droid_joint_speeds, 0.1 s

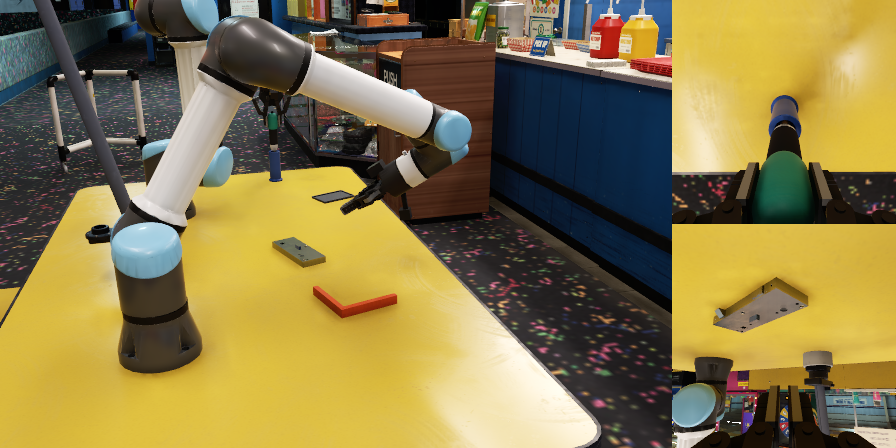R joints 8 32 83 63 62 20, 497 -113 151, -75 37 -55, -44 -90 0, 6. L joints -57 -2 112 109 90 -147, 418 728 215, 0 0 -100, -100 0 0, 34. Camera 168 -1567 618, 19 93 -32, 98 -21 -3

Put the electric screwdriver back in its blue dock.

[0.00, 0.00, 0.00, 0.00, 0.00, 0.00, 0.91, 0.00, 0.03, 0.06, 0.10, 0.00, 0.00, 0.71]
